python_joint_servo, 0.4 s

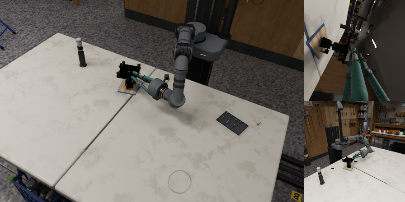R joints 5 -24 72 80 -104 129 -39, 539 -160 150, -26 -96 -5, 83 -25 50, 19. Torso joints 681. Base. Camera 1529 415 1098, -64 -30 -71, -46 89 4
arm.servo_j([0.082, -0.413, 1.256, 1.401, -1.816, 2.253, -0.688])
arm.gripper.move(0.019)
torso.move(0.681)
base.move(0.000, 0.000, 0.000)

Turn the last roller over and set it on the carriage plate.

arm.servo_j([0.089, -0.419, 1.260, 1.401, -1.794, 2.229, -0.676])
arm.gripper.move(0.000)
